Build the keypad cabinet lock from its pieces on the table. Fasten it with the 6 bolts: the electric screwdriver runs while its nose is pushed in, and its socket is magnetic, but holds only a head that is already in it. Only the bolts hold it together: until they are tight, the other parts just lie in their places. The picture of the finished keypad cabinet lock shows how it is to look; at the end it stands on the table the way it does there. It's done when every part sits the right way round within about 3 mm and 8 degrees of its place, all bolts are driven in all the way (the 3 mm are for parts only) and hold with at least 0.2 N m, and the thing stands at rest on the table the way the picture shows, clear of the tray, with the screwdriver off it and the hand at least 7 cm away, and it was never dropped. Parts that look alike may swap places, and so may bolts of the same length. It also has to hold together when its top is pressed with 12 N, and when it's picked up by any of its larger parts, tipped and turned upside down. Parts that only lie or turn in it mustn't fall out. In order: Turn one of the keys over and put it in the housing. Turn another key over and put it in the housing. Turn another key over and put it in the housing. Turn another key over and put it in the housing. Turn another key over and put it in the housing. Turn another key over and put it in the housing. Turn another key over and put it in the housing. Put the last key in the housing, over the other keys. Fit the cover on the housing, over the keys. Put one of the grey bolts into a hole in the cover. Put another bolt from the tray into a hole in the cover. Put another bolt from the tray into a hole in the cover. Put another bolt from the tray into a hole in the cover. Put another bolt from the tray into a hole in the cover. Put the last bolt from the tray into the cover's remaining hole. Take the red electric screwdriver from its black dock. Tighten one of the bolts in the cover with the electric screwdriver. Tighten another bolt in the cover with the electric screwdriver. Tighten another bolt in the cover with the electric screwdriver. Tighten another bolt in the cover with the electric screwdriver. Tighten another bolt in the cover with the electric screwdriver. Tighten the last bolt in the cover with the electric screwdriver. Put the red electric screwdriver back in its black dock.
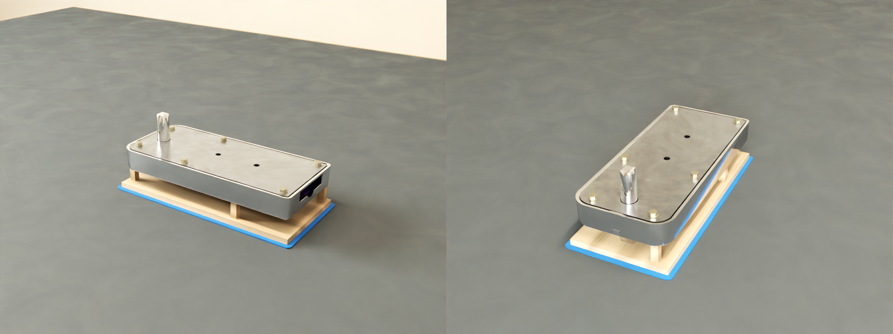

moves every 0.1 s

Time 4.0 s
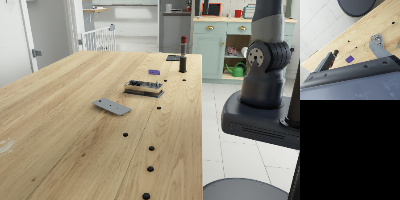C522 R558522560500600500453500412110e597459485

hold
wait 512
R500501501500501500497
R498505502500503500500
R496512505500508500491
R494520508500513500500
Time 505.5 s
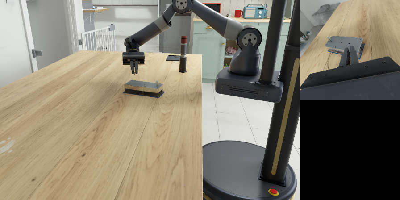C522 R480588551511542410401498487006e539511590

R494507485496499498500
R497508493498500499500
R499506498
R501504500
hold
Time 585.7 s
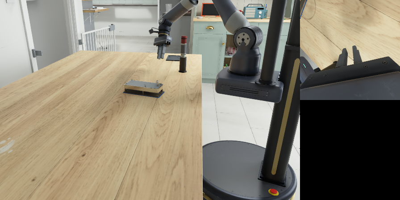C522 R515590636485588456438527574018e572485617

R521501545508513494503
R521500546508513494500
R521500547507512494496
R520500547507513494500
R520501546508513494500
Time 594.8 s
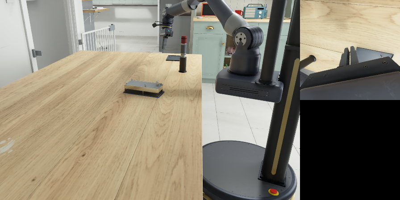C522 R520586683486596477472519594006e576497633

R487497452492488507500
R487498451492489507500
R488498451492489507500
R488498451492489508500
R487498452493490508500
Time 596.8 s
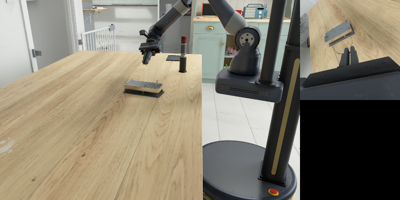C522 R491583578474558422411517543006e559487600

R488499453495496508500
R488499453495496507500
R490499454495496507500
R496500457495497508500
R507502461496497508500
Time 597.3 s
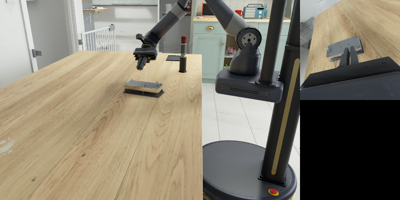C522 R486583553473546416406508534006e553490590

R517503465496497507500
R525505471496498506500
R527508478497498505500
R521510486498498503500
R514511491498499502500
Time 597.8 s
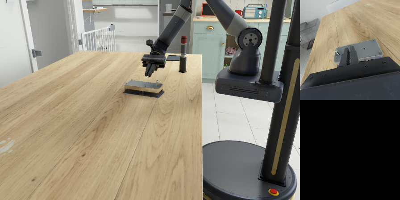C522 R497587538472539412405501530006e552490584

R508509496
R503506499
R501504501
hold
hold
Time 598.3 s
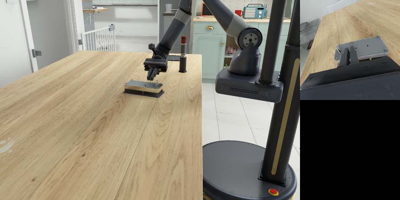C522 R498591537472537411405500530006e550492584

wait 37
R501500500
R500501500
R500502501
hold
R501501501
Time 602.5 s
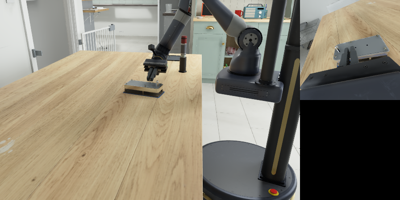C522 R498592537472537411405500530006e549493584

hold
R501500501
R501500501
hold
R500500500
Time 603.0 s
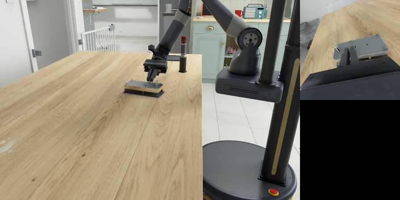C522 R498592538472537411405500530006e549493585

R501500499
hold
R502500500
R502501501
hold
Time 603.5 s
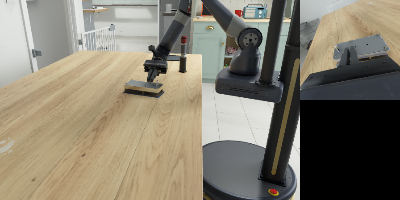C522 R498593537472537411405500530006e549493584

R501500502
R501501502
R500501501
hold
hold
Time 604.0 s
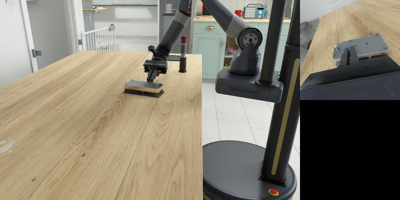C522 R498593538472537411405500530006e549494585

R501500500
hold
hold
R501500500
hold
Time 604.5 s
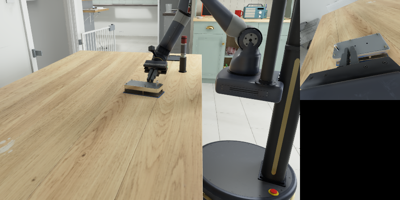C522 R498593538472537412405500530006e548494585

hold
hold
hold
hold
hold
